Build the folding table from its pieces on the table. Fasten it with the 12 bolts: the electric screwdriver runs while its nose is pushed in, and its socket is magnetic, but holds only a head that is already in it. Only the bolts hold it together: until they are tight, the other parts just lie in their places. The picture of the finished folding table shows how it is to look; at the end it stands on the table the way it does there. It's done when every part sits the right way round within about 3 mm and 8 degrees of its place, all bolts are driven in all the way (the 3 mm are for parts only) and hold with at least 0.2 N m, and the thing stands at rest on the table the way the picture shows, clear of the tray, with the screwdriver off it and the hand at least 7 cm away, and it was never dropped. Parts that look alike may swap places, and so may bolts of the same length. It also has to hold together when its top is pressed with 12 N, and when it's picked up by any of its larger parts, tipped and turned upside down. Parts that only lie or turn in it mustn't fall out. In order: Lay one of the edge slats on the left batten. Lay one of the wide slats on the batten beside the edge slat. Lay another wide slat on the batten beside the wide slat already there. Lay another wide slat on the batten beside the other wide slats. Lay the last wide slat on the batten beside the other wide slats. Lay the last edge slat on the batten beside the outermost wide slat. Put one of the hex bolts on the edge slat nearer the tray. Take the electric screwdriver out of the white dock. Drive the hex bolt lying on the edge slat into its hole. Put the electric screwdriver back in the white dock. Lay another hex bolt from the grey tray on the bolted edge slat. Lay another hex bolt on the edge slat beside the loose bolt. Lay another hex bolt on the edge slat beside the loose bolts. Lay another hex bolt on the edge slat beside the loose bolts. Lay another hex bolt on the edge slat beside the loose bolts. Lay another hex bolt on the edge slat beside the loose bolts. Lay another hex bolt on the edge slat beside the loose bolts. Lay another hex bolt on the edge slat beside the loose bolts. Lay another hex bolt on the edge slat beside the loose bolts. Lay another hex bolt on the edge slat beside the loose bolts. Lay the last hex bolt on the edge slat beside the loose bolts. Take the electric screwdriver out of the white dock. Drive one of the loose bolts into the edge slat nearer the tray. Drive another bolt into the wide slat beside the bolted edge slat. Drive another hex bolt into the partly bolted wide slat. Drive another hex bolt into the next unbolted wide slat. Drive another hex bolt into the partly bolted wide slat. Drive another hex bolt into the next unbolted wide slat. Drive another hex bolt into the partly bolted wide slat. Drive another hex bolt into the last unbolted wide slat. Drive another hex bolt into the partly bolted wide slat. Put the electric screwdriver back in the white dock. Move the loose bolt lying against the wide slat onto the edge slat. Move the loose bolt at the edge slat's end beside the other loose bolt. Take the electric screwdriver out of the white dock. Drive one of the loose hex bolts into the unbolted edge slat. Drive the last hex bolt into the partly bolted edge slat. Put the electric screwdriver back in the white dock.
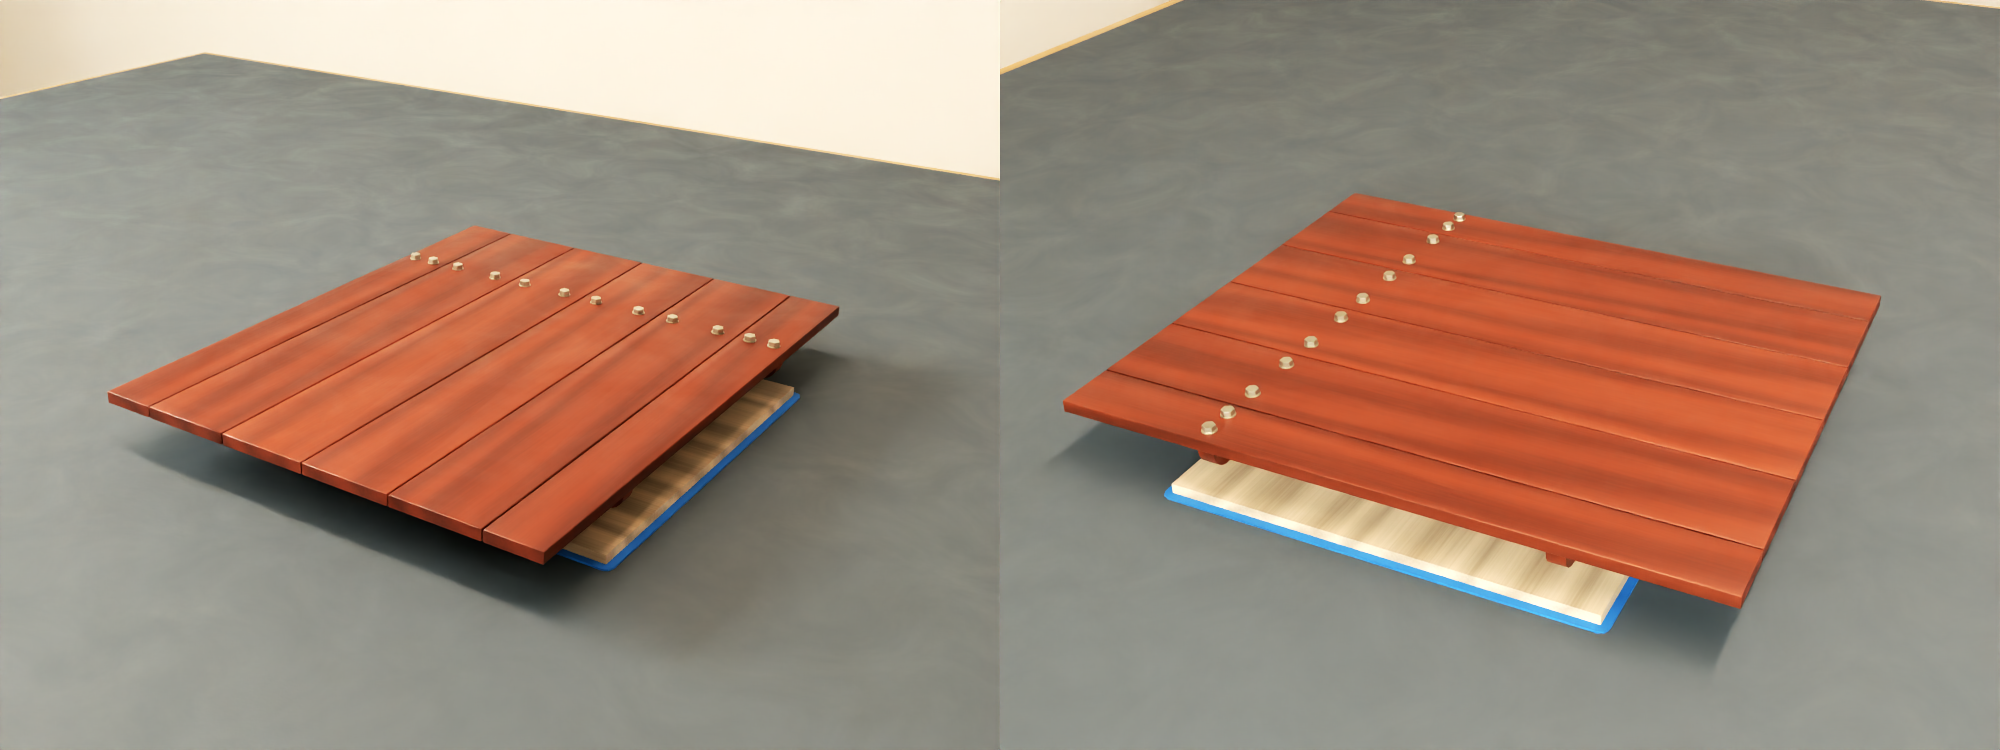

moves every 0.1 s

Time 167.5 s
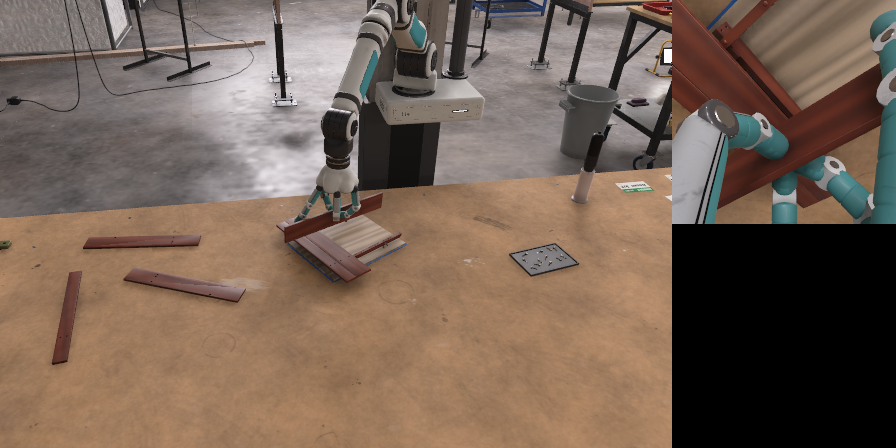C534 R498692536497600496554499416004t500491633i590471645m506509633r494508633l403468642e536577618

R500502500494530504500
R501503501492529505500r502494495
R501504501490529505500
R500504500489529505500r502494496
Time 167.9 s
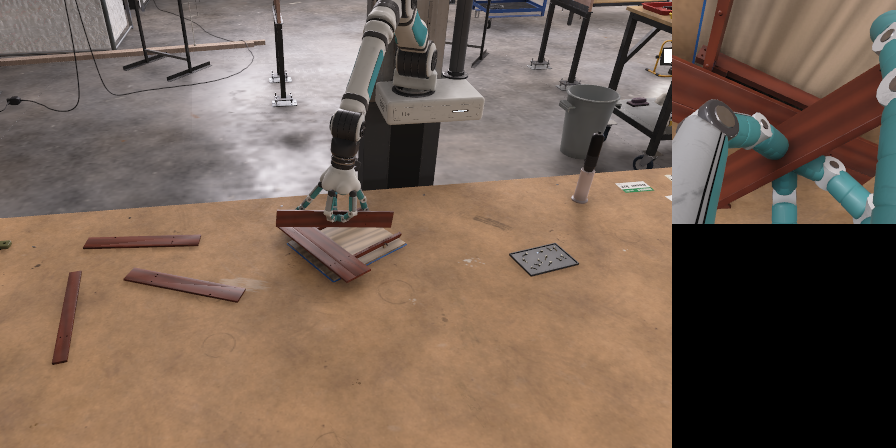C534 R498694536487598488514490401004t500491633i590471645m506509633r494508633l403468642e538574620

R499504500489529504500
R499503501488529503500
R500504501487529503500
R500504501487528502500
